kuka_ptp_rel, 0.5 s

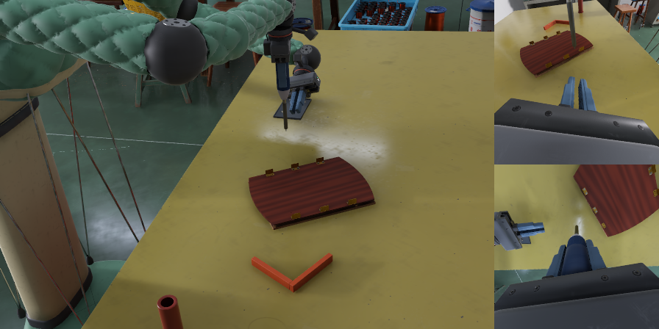R joints 81 10 -96 94 -100 82 -104, 685 204 1017, 0 2 -100, 18 -98 -2, 36. L joints 18 52 -35 89 121 -68 69, 685 332 861, -1 -91 -41, -95 14 -29, 9. Torso joints 840. Camera 1040 -1172 1655, -28 80 -54, 96 28 -9

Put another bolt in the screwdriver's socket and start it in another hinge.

R: PTP_REL {A1 -4.58, A2 10.42, A3 0.68, A4 8.54, A5 -4.66, A6 -0.61, A7 31.15}
R: GRIP(0.0)
L: PTP_REL {A1 0.35, A2 7.21, A3 -2.10, A4 8.47, A5 -20.38, A6 1.26, A7 -24.07}
L: GRIP(9.7)
SET_torso({t1 2.0})
